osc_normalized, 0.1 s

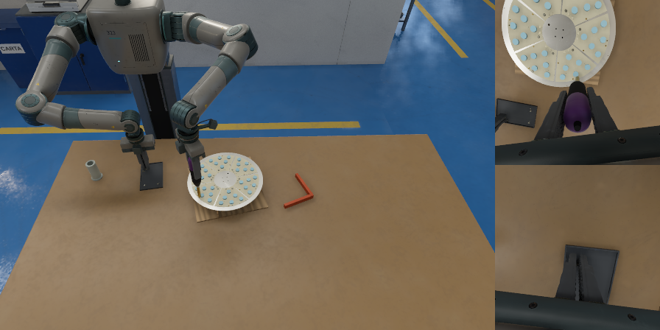R 493 50 15, 0 0 -100, -10 99 0, 6. L 700 304 207, 1 0 -100, 88 48 1, 35. Base. Camera 1496 467 1109, -67 2 -74, 3 100 0

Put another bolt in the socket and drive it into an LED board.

[0.000, 0.000, 0.000, 0.000, 0.000, 0.000, 0.92, 0.005, -0.003, 0.011, 0.000, 0.000, 0.000, 1.00, 0.000, 0.000, 0.000]
